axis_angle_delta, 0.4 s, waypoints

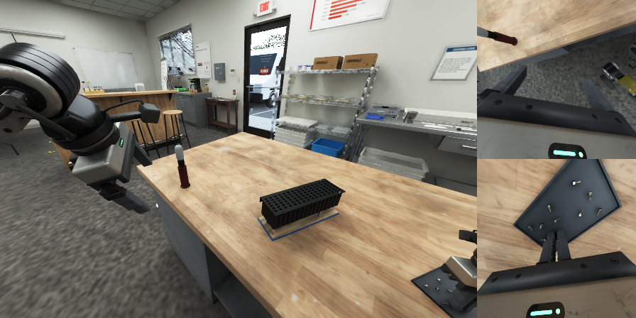R 426 -434 15, -4 0 -100, 2 -100 0, 6. L 347 281 289, 42 0 -91, -78 -51 -36, 108. Base. Camera 129 22 482, 87 22 -45, 24 -97 0

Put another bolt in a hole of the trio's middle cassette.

right position: 0.1 0.2 0.8; rotation: -0.88 -0.43 0.18 0.5; gripper: 0.0
left position: 0.0 0.0 0.0; rotation: 0.10 0.06 -0.99 0.8
base: 0.0 0.0 0.0
